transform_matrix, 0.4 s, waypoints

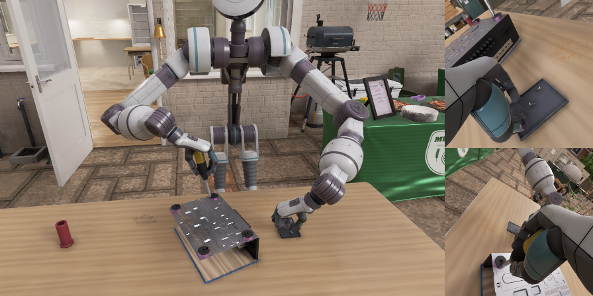R 498 -212 234, 2 13 -99, 17 98 13, 24, tips 20 34 153, 34 78 154, 8 80 154. L 625 98 22, -10 2 -100, 27 96 0, 0, tips 24 -44 133, 27 -71 135, 9 -54 93. Base. Camera 1485 -258 782, -90 11 -42, 13 99 -1
right matrix: -0.985 0.173 0.020 0.498 0.175 0.976 0.128 -0.212 0.002 0.129 -0.992 0.234; gripper: 0.024; thumb: 0.020 0.034 0.153; index: 0.034 0.078 0.154; middle: 0.008 0.080 0.154
left matrix: -0.959 0.265 -0.096 0.625 0.264 0.964 0.024 0.098 0.099 -0.002 -0.995 0.022; gripper: 0.000; thumb: 0.024 -0.044 0.133; index: 0.027 -0.071 0.135; middle: 0.009 -0.054 0.093
base: 0.000 0.000 0.000

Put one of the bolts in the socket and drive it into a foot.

right matrix: -0.984 0.175 -0.020 0.503 0.176 0.983 -0.056 -0.187 0.010 -0.059 -0.998 0.236; gripper: 0.010; thumb: 0.024 0.066 0.142; index: 0.031 0.062 0.149; middle: 0.009 0.064 0.147
left matrix: -0.960 0.264 -0.095 0.626 0.263 0.965 0.026 0.099 0.098 0.000 -0.995 0.022; thumb: 0.024 -0.045 0.133; middle: 0.009 -0.054 0.092
base: 0.000 -0.001 0.000
